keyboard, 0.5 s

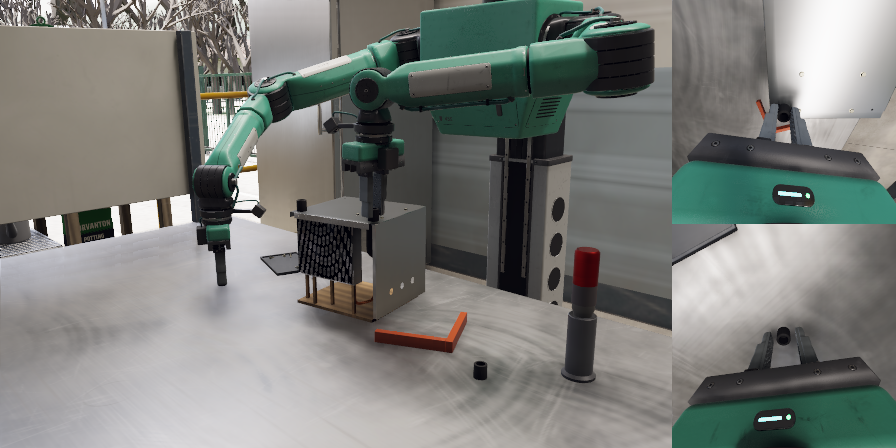R -262 417 1259, 0 100 0, 21 0 -98, 34. L 60 230 1049, -2 100 3, 74 0 67, 19. Camera 438, -1 24 97, 100 3 0

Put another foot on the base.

R> r4 x34 L> r5 w1 z17
